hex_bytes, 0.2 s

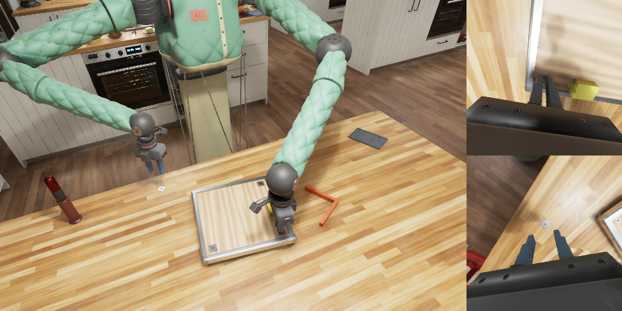R -349 722 820, 0 100 0, 96 0 -29, 38. L 97 758 560, 0 100 0, -18 0 98, 9. Base. Camera 821, -4 63 77, 100 7 0

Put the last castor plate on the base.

800800800800800800A8182B8006F4800800800EA4800800800
